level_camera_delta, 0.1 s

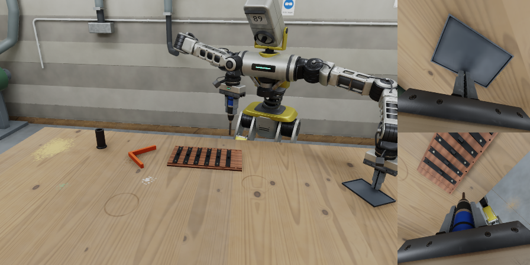R 147 437 1233, 0 100 0, -70 0 71, 32. L 650 603 897, 0 100 0, -57 0 82, 3. Base. Camera 623, 0 40 91, 100 -1 0

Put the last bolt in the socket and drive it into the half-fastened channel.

R500499500500500500490 L500501501500500500497 B500500500
